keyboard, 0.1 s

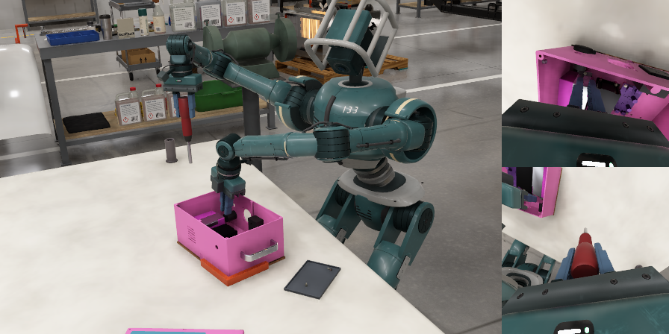R -226 505 1711, 0 100 -2, -94 1 35, 34. L -109 742 1518, -12 98 17, 57 21 -79, 10. Base. Camera 833, -2 38 93, 100 5 0

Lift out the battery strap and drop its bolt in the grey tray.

R> x34 L> a2 r3 s2 z36
